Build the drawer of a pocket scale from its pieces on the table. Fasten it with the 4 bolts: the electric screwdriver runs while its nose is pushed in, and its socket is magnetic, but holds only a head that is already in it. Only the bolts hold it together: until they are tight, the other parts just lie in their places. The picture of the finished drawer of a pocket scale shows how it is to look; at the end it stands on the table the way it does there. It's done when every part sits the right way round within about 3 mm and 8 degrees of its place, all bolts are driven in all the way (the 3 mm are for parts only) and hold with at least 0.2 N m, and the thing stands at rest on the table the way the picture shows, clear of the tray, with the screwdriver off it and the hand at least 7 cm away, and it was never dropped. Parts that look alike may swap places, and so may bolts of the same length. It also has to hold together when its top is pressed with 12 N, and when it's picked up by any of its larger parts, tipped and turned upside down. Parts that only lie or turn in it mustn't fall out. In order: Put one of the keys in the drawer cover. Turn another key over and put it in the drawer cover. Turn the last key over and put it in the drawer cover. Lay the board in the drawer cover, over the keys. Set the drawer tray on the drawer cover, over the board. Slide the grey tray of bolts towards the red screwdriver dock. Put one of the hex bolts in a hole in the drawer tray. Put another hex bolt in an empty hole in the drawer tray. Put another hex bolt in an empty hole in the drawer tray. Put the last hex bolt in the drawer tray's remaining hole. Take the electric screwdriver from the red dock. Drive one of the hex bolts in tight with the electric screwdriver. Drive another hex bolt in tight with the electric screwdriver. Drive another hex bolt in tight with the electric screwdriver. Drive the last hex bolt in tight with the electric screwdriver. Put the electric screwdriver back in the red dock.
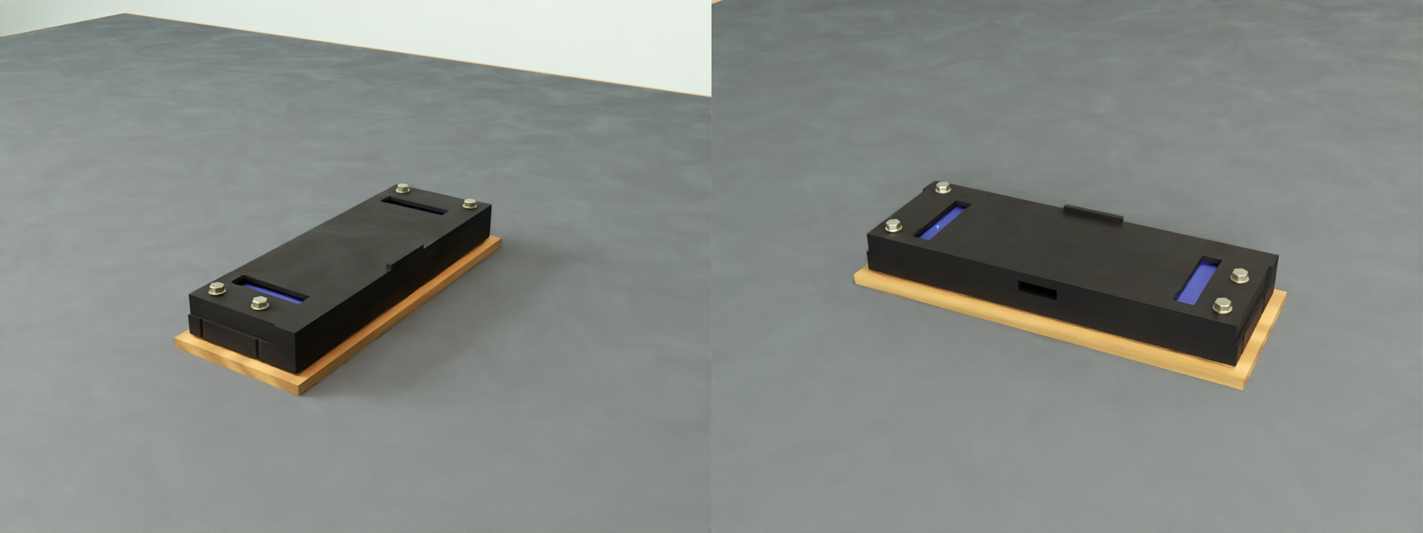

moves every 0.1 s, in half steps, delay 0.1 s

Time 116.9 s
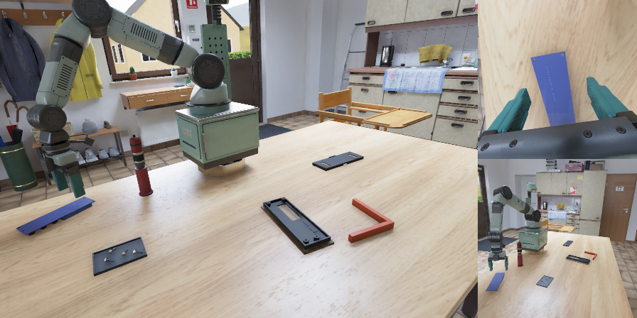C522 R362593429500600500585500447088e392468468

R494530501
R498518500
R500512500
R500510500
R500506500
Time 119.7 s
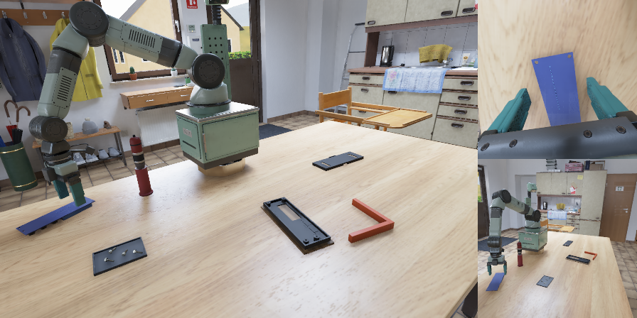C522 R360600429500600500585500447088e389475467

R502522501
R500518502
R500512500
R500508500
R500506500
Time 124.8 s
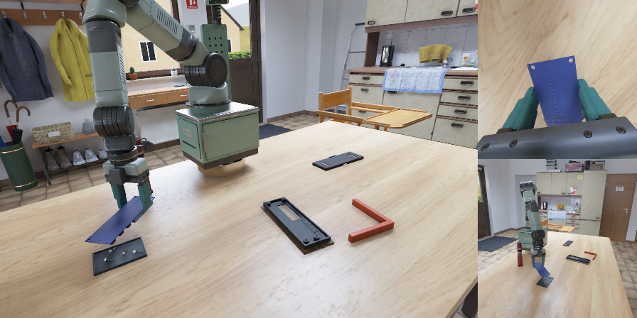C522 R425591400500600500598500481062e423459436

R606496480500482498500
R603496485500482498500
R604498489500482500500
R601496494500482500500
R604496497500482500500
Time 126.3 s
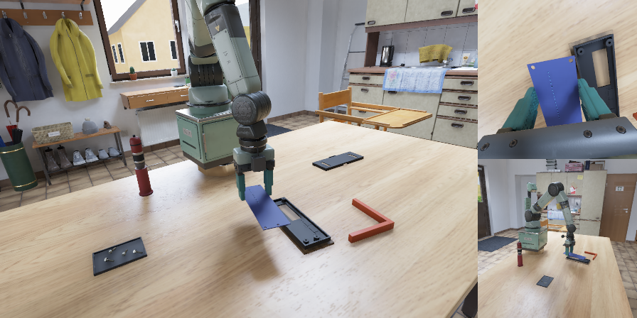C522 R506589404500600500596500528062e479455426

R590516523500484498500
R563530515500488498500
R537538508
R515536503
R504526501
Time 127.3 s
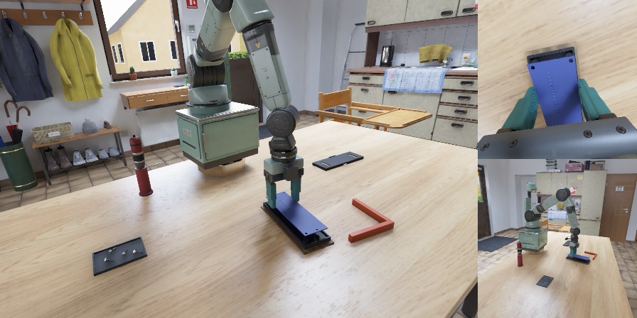C522 R523599409501600500593500537062e497464425

hold
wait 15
R500502500
R500508500498498500500
R500512500
R500512500
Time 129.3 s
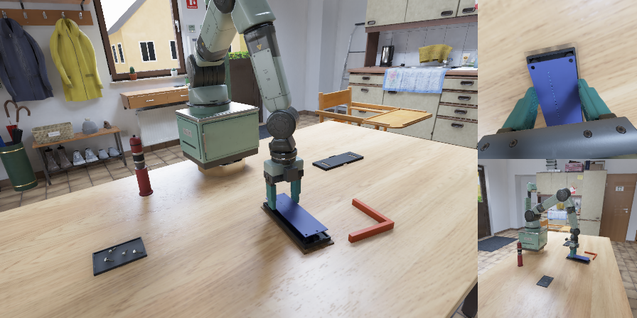C522 R523600409500600499593500538062e498465425

R498510499
R498508500
R500506500
R500504500
R500502500
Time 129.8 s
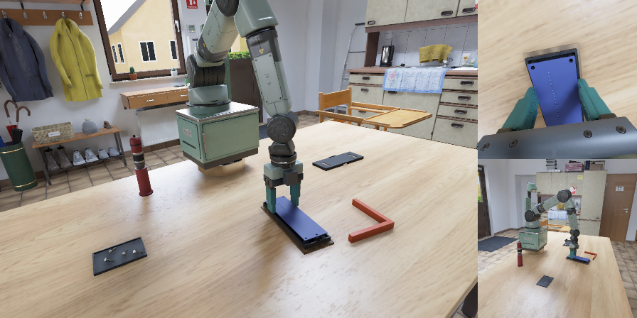C522 R523602409500600499593500538062e500467424

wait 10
R502500500500502500500
hold
hold
hold
hold
hold
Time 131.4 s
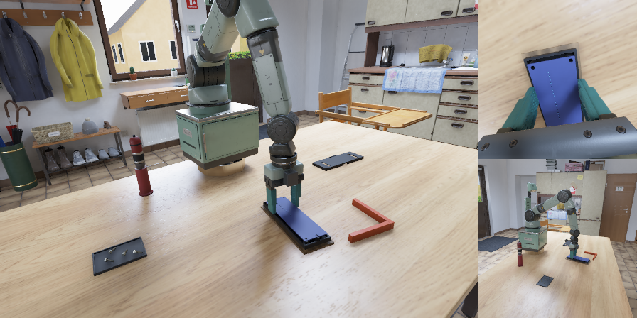C522 R523603409500600499593500537062e500467424

hold
hold
hold
R500500500500500500514
R500500500500500500512
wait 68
R500500500500500500489
hold
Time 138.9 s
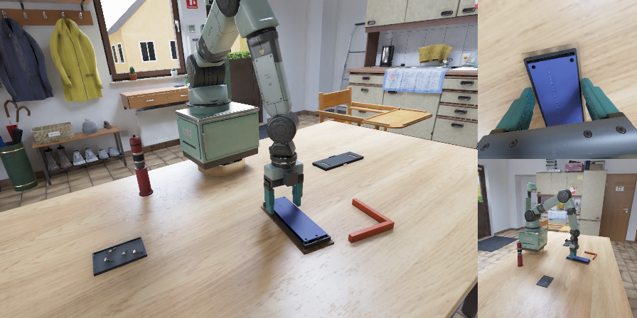C522 R523603409500600499593500537074e500467424

hold
hold
R500500500500500500511
hold
hold
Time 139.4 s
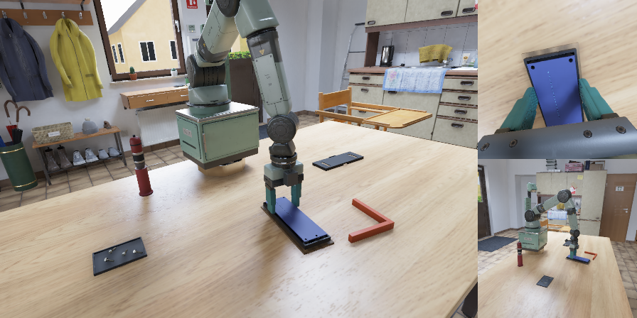C522 R523603409500600499593500537073e500467424

hold
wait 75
R500492502
R500470502
R510452508500494500500e477462516
R530446522498482499500
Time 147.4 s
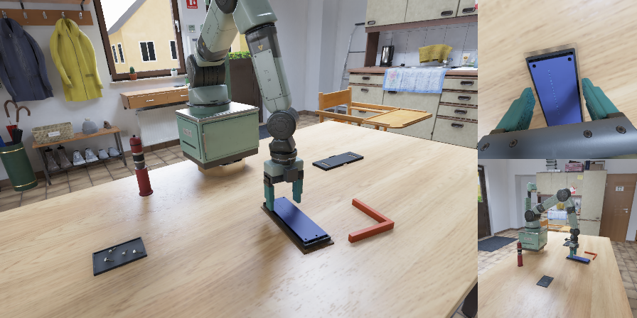C522 R523599409500600499593500537074e499465425

R552454535495470497514
R571474547493460496500
R582492556493454496500
R587500561492450494500
R585498562492450494500
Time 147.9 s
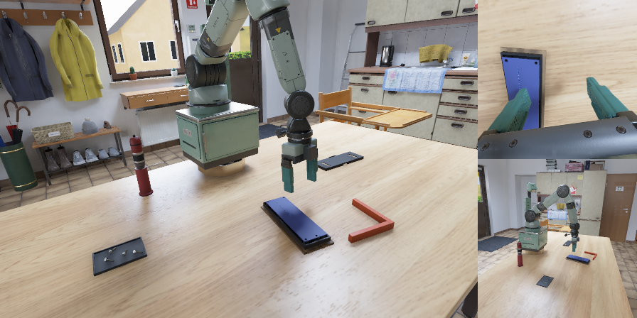C522 R539591421505600494576500565088e506457435

R582498569494450491500
R578498574494450491500
R570498578494450491500
R567498581496450491500
R564498585498450490500
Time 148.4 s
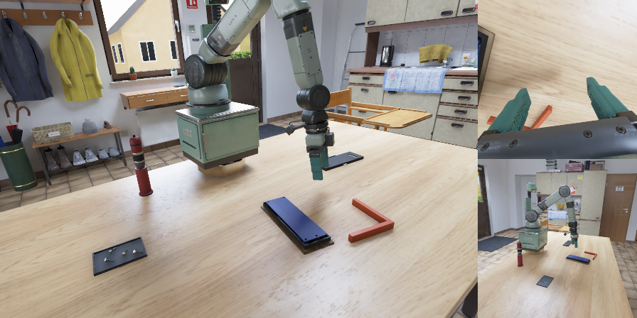C522 R558591440515599493540500592088e522456450

R558496587498452490500
R555496592498452490500
R551498593498452490500e540500579
R548498595500452490500e536502580
R541498599502452489500
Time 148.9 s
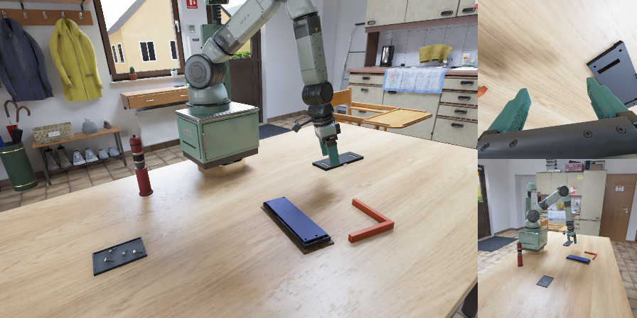C522 R572590463525597500498500600088e533456469

R535498603502450491500
R531504595502454491500
R529516586504460491500
R520528567502468493500
R511536538501482496500
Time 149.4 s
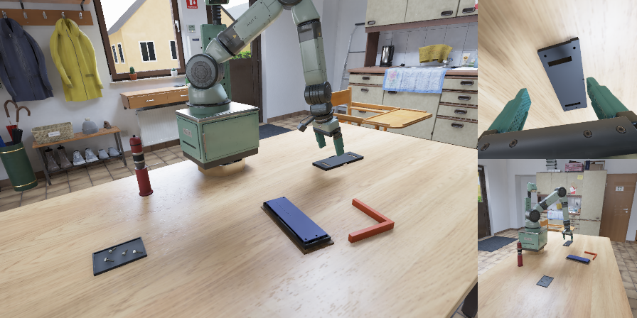C522 R580592488530594514458500591088e539458485

R505538519501492498500
R503530505e521528518
R500520502500498500500
R500514500
R500508500
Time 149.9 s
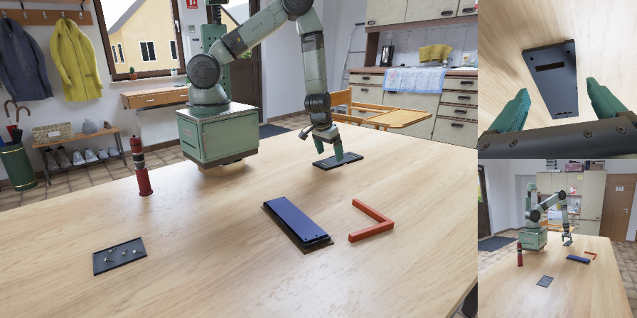C522 R581600492530594516452500588088e545465491

R500506500
hold
hold
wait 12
R500502500500500500494
R502508500
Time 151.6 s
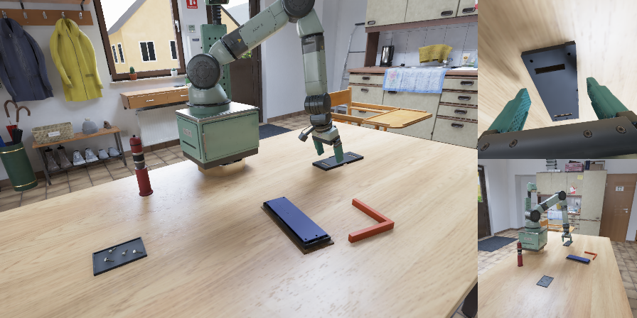C522 R581601492530594516452500588088e546466492

R501518498
R501522496500502500500
R500520498
R500514500
R500508502
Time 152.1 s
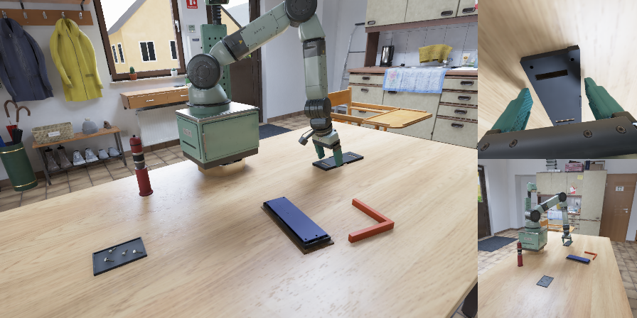C522 R581605491530594516453500588082e548470492

R500506500
R500504500
hold
hold
R500500500500500500460
R500500500500500500460
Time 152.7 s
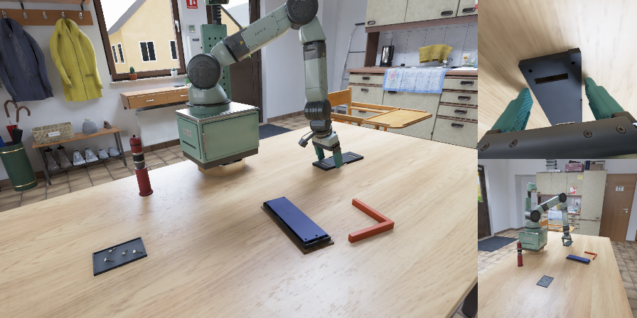C522 R581606491530594516453500588082e549471493

R500500500500500500460
R500500500500500500460
R500502500500500500490
R500500500500500502490
R500500500500500502490
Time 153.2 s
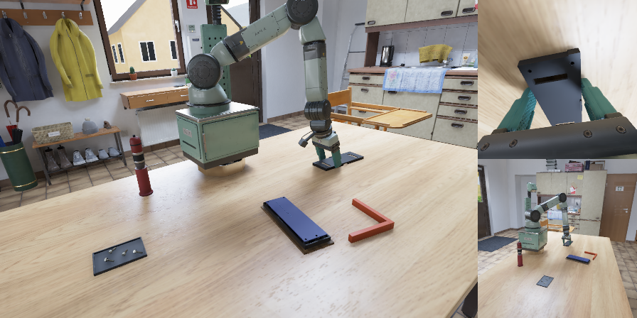C522 R581606491530594516453500588071e549471493

R500502500500500500500
hold
hold
hold
hold
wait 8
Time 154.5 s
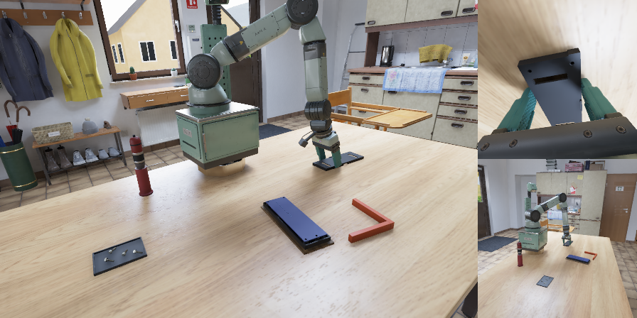C522 R581606491530594516453500588071e549471493

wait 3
R500494500
R498474499
R497452488500506500500e474456488
R490438465500516500500
R480440443500528500500
R473460422500536500500
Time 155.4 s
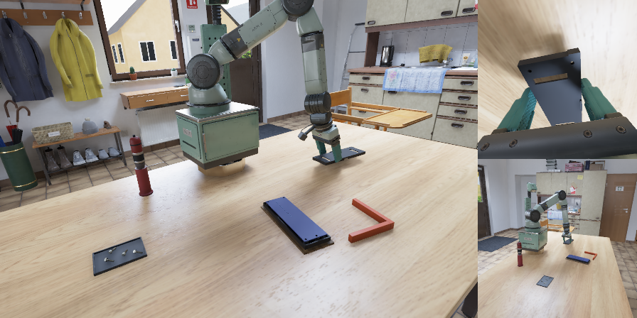C522 R580598488531594514458500591071e544464490

R467480407500544500500
R466492401500546500500
R463494406500546500500
R458492405500546500500e489496472
R452492405500548500500
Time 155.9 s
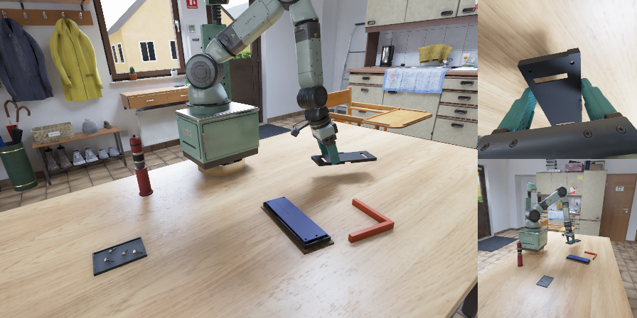C522 R573592465534594502494500600071e538458480

R449492409500548500500
R443492409500550500500
R440492416500548500500
R437492417498548500500
R433492419498548500500
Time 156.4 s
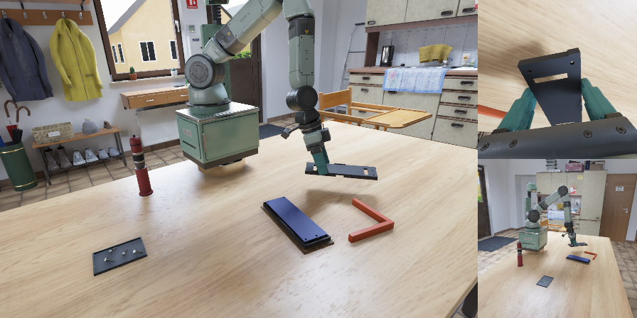C522 R559590441532594488537499593071e534456471

R428494423500550498500
R425494430500548498500e482498469
R422492432500548500500
R421492439500548500500
R417498440498548500500
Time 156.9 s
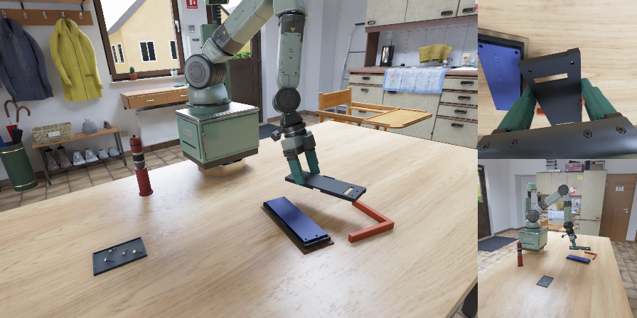C522 R541588422524594475573499569071e529455461

R425510446498544500500
R438520455500536500500
R458532473500524500500
R478536487500512500500e523540484
R493532496
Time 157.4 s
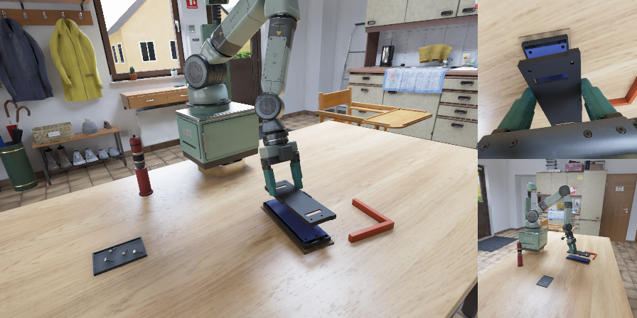C522 R524591409514594469592499539071e526459451

R500522498
R500516500
R500510500
R500506500
hold
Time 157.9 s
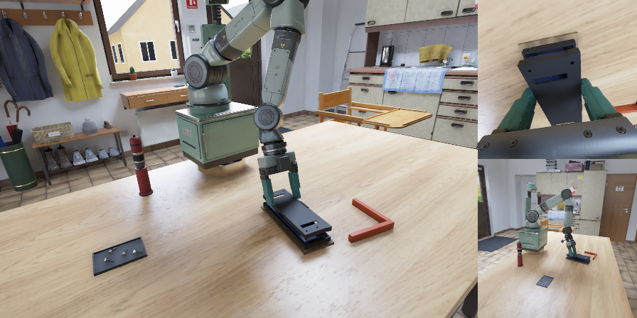C522 R523597408513594468593499538071e530465450

hold
R500500500
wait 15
R500500500
R500504500498502500500
R500508500
R500512500
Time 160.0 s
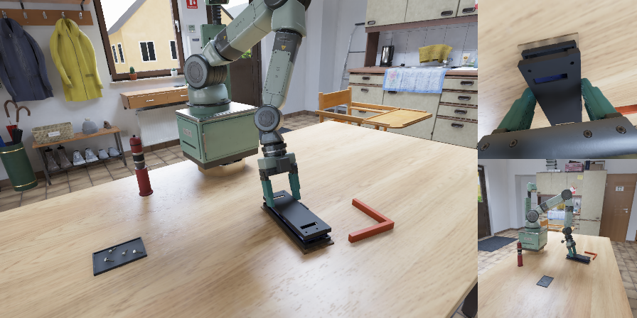C522 R523598408513594468593500537071e531466450

R500510500
R500510500
R500508500
R500506500
hold
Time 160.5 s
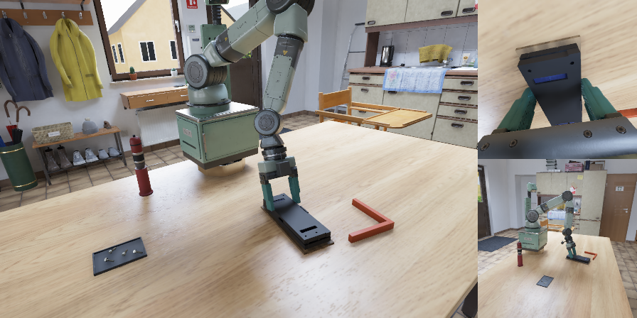C522 R523601408513594468593500537071e533469450

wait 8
R500500500500500500514
R500500500500500500511
hold
hold
hold
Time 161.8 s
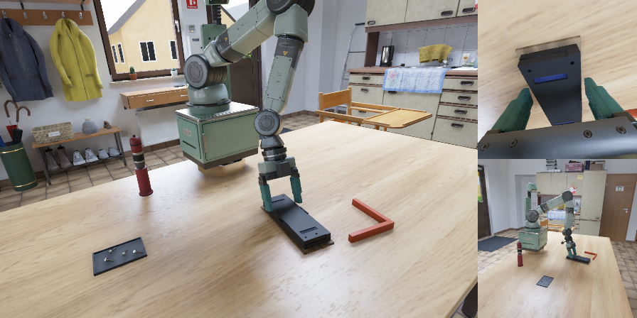C522 R523601408513594468593500537082e533470450

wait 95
R500498500
R500480500
R496458499500502502500
R475448490502512501500
R448452482506524501512
R423470471509534502500
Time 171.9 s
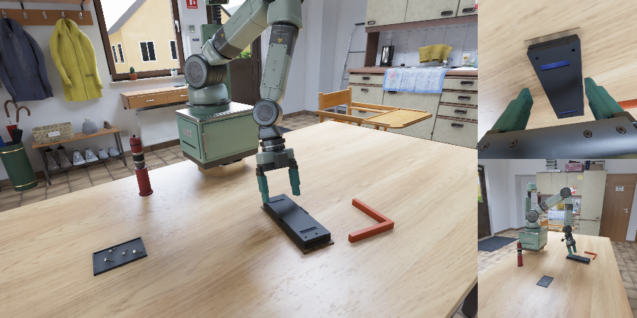C522 R520593407510594468595500532082e528462450

R410490468511540502500
R408502467511542502500
R405502465510544500500
R408502467510542500500
R406502467512542499500
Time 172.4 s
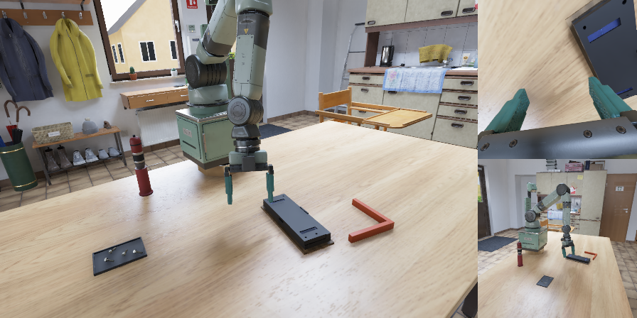C522 R497591398499597475600500496094e507456437

R408502469510540500500
R406504467510540498500
R406504469509540496500
R402502468509540496500
R402502470507538496500
